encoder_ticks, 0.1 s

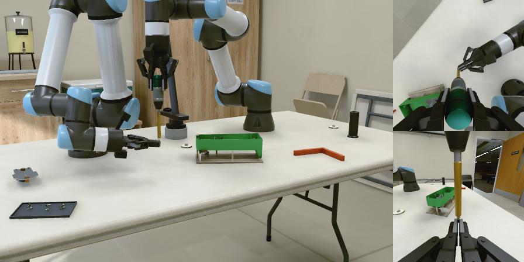R joints -47 12 141 77 34 12, 413 -310 101, 23 96 -15, 97 -23 0, 2. L joints 53 43 39 82 90 8, 417 -287 297, 2 -2 -100, -71 -71 0, 33. Camera 1699 -909 452, -84 50 -21, 51 86 0
1517,2181,3647,2926,2436,2189,2,2656,2533,2487,2984,3070,2143,33

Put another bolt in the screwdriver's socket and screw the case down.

1517,2181,3647,2926,2436,2189,0,2656,2533,2493,2989,3071,2143,23
